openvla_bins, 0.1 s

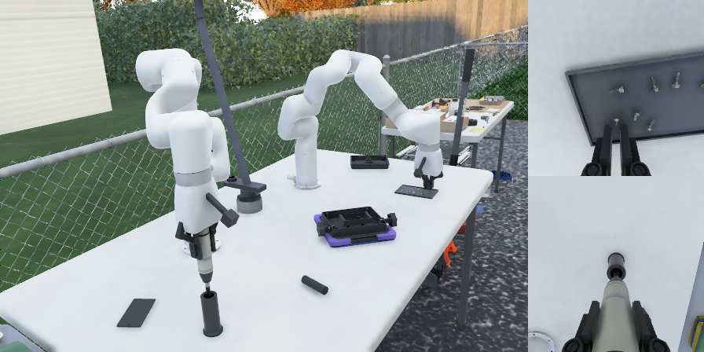R -136 152 973, 7 95 31, -60 29 -74, 33. L 660 28 1759, 14 90 41, -72 -19 66, 9. Camera 677, -7 -94 -32

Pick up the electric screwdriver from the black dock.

128 115 124 128 128 128 0 128 130 128 128 128 128 27
